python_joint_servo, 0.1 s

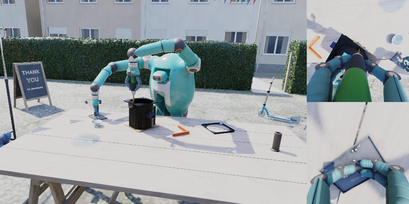R joints 73 54 -89 65 96 -63 154, 530 -342 12, -1 0 -100, -64 -77 0, 10, tips 0 -14 130, 12 13 130, -12 13 131. L joints 120 37 -104 80 -59 76 -10, 491 45 293, 0 3 -100, 39 -92 -2, 26, tips 0 21 144, 12 -23 146, -12 -22 146. Torso joints 489. Base. Camera 1515 1065 587, -75 -61 -26, -64 77 3
right.servo_j([1.280, 0.950, -1.560, 1.130, 1.668, -1.098, 2.687])
right.gripper.move(0.010)
right.move_thumb(0.000, -0.014, 0.130)
right.move_index(0.012, 0.013, 0.130)
right.move_middle(-0.012, 0.013, 0.131)
left.servo_j([2.100, 0.653, -1.814, 1.388, -1.023, 1.332, -0.169])
left.gripper.move(0.026)
left.move_thumb(0.000, 0.021, 0.144)
left.move_index(0.012, -0.023, 0.146)
left.move_middle(-0.012, -0.022, 0.146)
torso.move(0.489)
base.move(0.000, 0.000, 0.000)

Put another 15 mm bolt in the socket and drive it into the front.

right.servo_j([1.281, 0.950, -1.559, 1.130, 1.668, -1.099, 2.687])
right.move_index(0.012, 0.013, 0.131)
left.servo_j([2.097, 0.652, -1.817, 1.392, -1.026, 1.327, -0.168])
left.gripper.move(0.011)
left.move_thumb(0.000, 0.001, 0.136)
left.move_index(0.012, -0.005, 0.140)
left.move_middle(-0.012, -0.007, 0.141)
